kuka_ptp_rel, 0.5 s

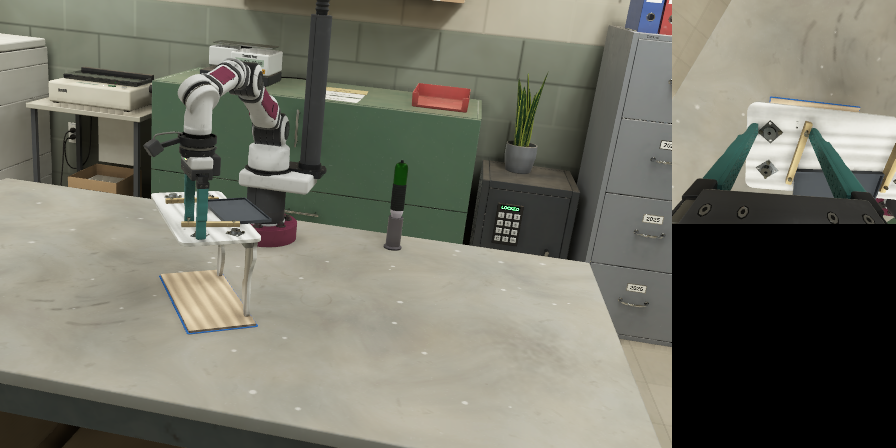R joints -1 54 42 -32 102 -157, 540 9 205, -1 0 -100, -81 -58 1, 74. Camera 1778 473 669, -94 -15 -32, -19 98 9

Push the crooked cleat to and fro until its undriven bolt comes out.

PTP_REL {A1 -0.12, A2 0.65, A3 -1.22, A4 -0.47, A5 0.91, A6 -0.23}
GRIP(55.3)
